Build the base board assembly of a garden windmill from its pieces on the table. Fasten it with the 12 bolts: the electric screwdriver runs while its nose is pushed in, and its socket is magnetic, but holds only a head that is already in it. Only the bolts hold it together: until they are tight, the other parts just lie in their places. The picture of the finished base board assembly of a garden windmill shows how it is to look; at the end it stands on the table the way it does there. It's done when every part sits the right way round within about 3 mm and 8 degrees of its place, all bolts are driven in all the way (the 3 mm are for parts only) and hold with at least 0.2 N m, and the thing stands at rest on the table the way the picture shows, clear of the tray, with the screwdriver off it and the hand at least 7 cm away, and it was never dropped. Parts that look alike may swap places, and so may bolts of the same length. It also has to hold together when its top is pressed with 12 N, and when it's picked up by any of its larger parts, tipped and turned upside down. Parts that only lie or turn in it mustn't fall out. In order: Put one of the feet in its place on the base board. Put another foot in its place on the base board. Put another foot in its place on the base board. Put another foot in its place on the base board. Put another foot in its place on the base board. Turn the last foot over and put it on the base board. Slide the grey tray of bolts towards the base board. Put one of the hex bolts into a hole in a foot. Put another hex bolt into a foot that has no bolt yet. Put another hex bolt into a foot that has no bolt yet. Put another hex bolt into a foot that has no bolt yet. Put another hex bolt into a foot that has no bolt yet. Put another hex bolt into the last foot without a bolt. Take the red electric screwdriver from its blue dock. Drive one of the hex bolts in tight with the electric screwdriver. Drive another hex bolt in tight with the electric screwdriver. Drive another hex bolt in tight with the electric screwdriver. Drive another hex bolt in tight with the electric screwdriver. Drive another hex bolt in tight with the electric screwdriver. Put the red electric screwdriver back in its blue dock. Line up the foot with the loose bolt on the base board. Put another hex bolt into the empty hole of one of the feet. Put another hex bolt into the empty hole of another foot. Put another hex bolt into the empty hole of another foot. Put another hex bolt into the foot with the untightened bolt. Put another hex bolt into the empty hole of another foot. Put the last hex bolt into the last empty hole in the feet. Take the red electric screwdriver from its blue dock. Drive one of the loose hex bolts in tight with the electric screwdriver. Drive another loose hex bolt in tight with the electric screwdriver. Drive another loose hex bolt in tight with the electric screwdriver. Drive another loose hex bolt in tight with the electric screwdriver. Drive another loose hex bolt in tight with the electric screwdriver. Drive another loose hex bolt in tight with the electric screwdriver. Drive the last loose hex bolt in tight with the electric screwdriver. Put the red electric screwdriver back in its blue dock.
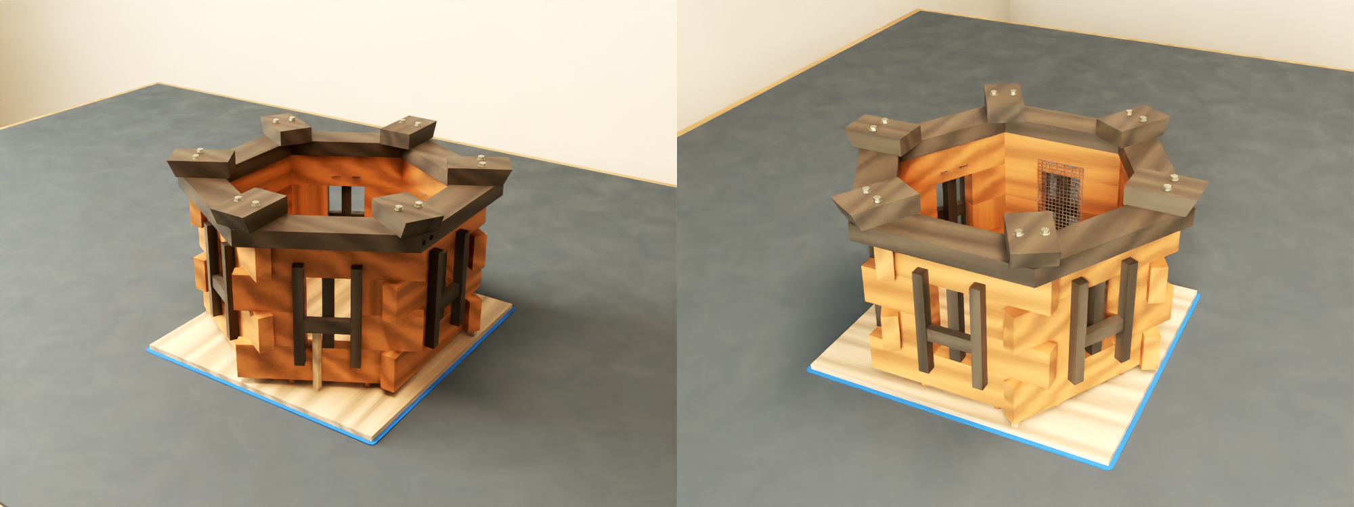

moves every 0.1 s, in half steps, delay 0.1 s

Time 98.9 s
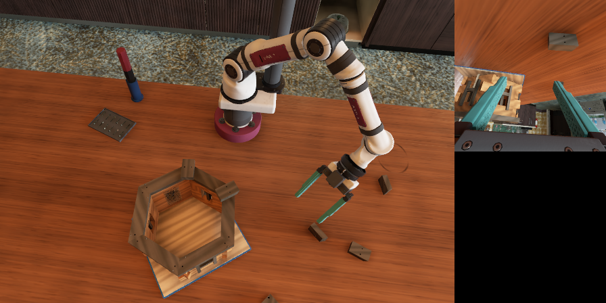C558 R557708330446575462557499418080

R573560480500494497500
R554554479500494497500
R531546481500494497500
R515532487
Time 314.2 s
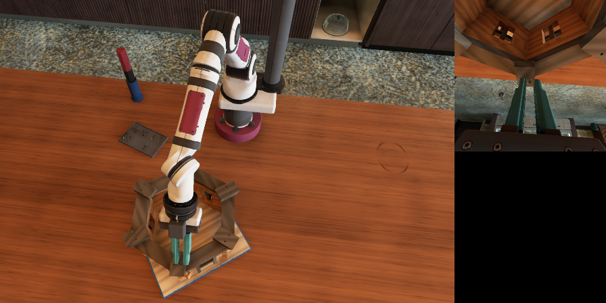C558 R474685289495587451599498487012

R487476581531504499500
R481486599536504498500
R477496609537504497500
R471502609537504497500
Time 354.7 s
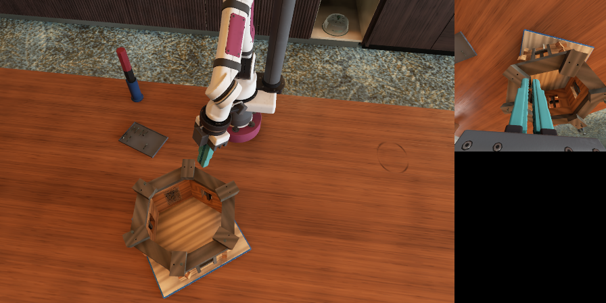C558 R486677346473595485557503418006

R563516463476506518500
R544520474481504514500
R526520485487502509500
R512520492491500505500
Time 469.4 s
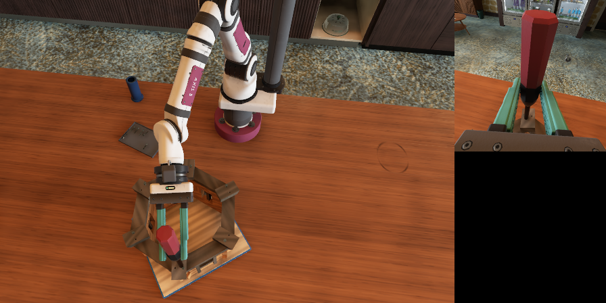C558 R472662287504542409400501496030

R501512501
R501510501
hold
R499508501
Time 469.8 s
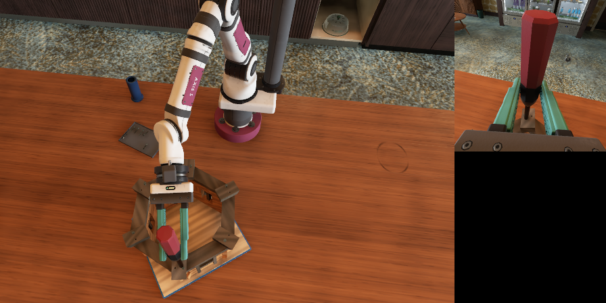C558 R472662287503542409400500496030

R500506503
R500504503
R501504501
R501504501
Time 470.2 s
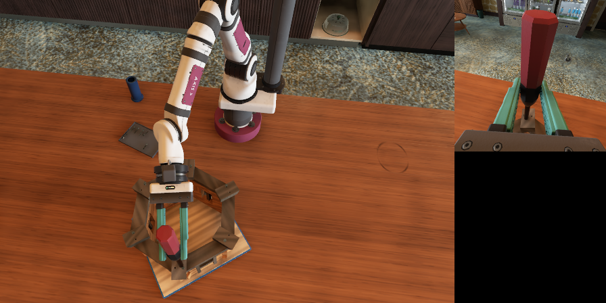C558 R472662287504542409400500496030

R501504501
R500502503
R500502503
R500500503
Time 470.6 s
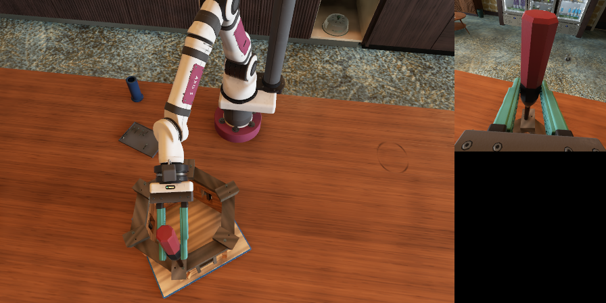C558 R472662287503543410400500496030

R501496499
R501492499
R500490500
R500490500
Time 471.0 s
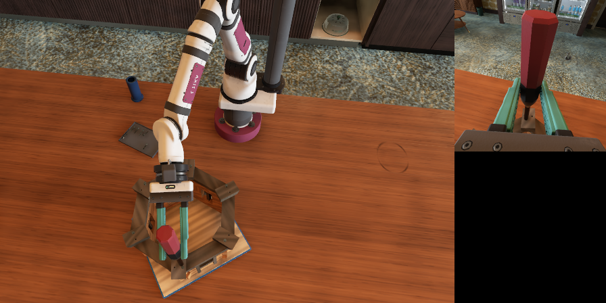C558 R473661287503544410400500496030

R500490500
R500488500
R500488500
R500490500
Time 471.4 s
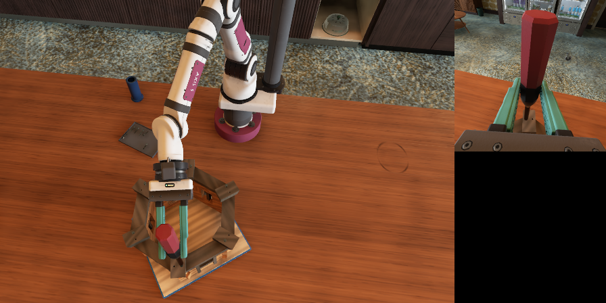C558 R473659287503544410400500496030

R500492500
hold
hold
R500498500
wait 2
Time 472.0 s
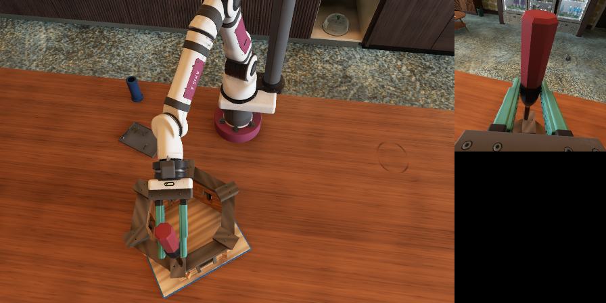C558 R473658287503544410400500496030

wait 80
R501496501
R510490505
R523482511500498500500
R547482523500494500500
R570488534500492500500
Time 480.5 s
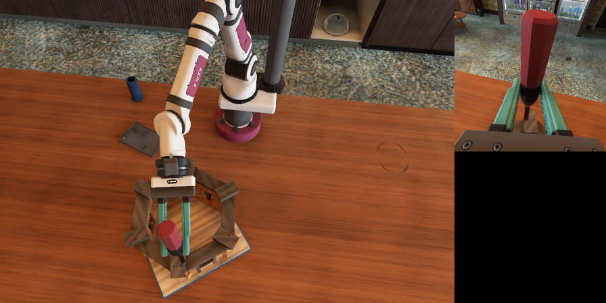C558 R476656288504544410400500495030

R581496537500492500500
R579504537501492499500
R566510529501492499500
R552514523
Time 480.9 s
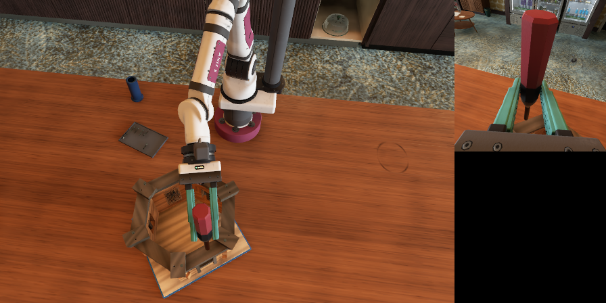C558 R492655296508544410400500491030

R533514516500496500500
R519514510500496500500
R510512505
R504508502
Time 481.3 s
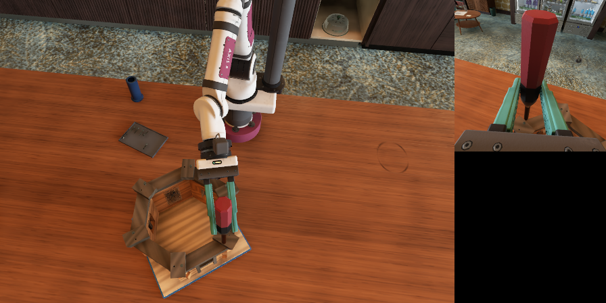C558 R498658299511544411401500488030

hold
hold
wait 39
R500500503
R500502506
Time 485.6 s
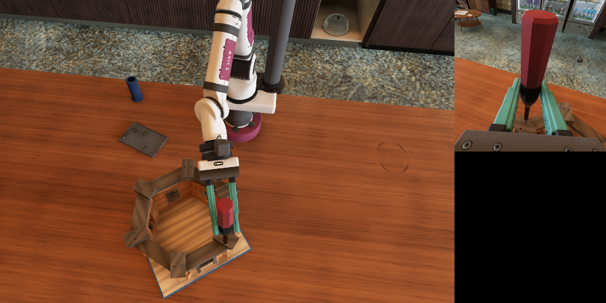C558 R498659299511544411401500488030

R500502506
R500502506
R500502506
R498504504
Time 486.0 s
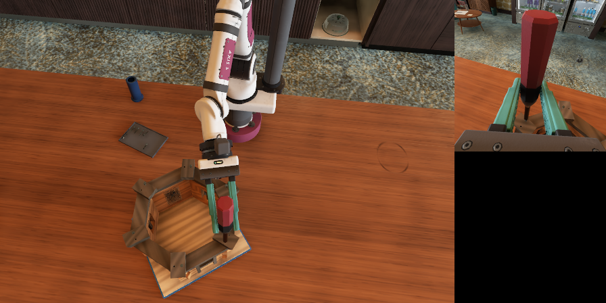C558 R498660300511544411401500488030

hold
hold
R500500500
hold
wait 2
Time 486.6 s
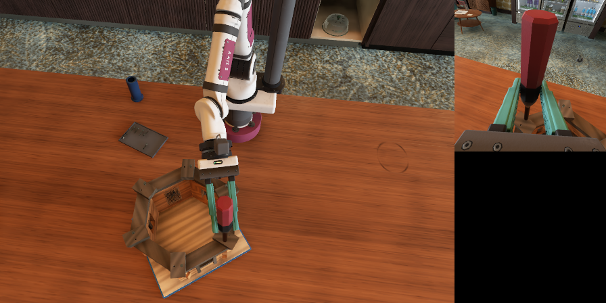C558 R498660300511544411401500488030

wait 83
R500500500
R500502500
R501506501
R501508501
R500510500
hold
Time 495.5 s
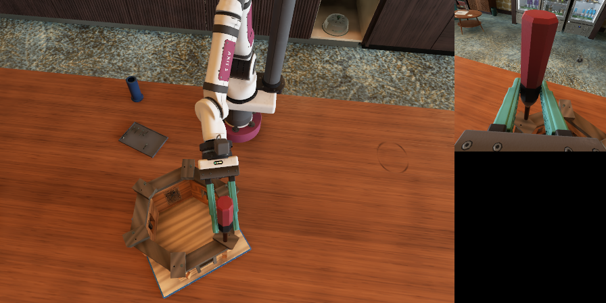C558 R498661300511544411401500488030

R499508501
hold
R499510501
hold
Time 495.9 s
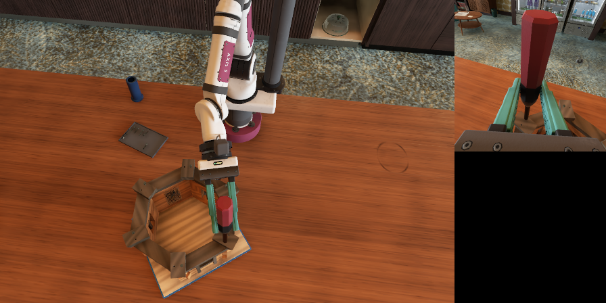C558 R498661300511543410401499488030

hold
hold
R500506500
hold
